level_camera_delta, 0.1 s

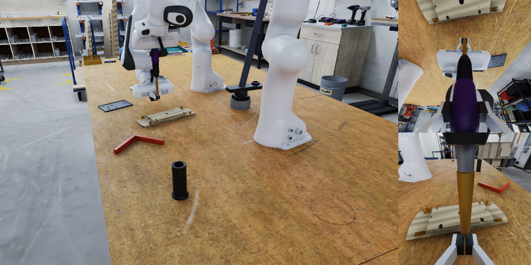R -200 433 1283, 40 26 -88, -91 0 -41, 2. L -195 228 1271, -20 90 39, -89 0 -45, 34. Camera 509, 0 44 90, 100 0 0

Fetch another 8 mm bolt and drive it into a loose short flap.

R500499500500500500498 L500506502500500500466
